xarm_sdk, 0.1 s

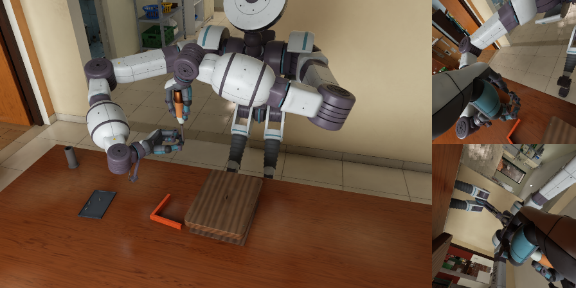R 522 -177 242, -35 94 -4, -93 -34 10, 0, tips 26 51 133, 28 67 135, 9 55 83. L 524 -181 363, 4 3 -100, 56 82 5, 25, tips 22 -34 153, 34 -79 154, 9 -79 154. Base. Camera 1537 259 971, -79 -24 -56, -28 96 -2
right.set_servo_cartesian([522.1, -176.9, 242.2, 110.7, 83.6, -139.1])
right.set_gripper_position(0)
right.move_thumb(25.7, 50.9, 132.6)
right.move_index(27.5, 66.7, 135.5)
right.move_middle(9.0, 54.9, 82.7)
left.set_servo_cartesian([524.3, -181.4, 363.2, 177.1, 1.1, 145.6])
left.set_gripper_position(177)
left.move_thumb(21.6, -33.9, 152.8)
left.move_index(33.8, -79.3, 153.8)
left.move_middle(9.1, -79.0, 153.8)
base.move(0.0, 0.0, 0.0)

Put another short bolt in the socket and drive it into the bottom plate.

right.set_servo_cartesian([522.2, -176.8, 243.8, 112.4, 83.6, -137.4])
right.move_thumb(24.1, 52.8, 131.7)
right.move_index(27.7, 64.7, 134.6)
right.move_middle(9.0, 54.9, 82.8)
left.set_servo_cartesian([524.2, -181.1, 361.7, 177.1, 1.1, 145.6])
left.set_gripper_position(70)
left.move_thumb(24.0, -58.7, 144.8)
left.move_index(31.7, -67.3, 150.0)
left.move_middle(9.2, -69.6, 150.2)
